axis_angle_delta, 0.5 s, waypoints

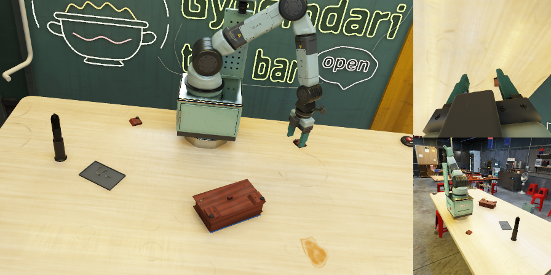R 91 368 858, 0 -1 -100, -86 -52 1, 64. Camera 1511 -35 1917, -79 2 -61, -4 99 9

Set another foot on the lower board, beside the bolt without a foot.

position: -8.0 4.3 -2.2; rotation: 0.73 0.68 0.02 0.3
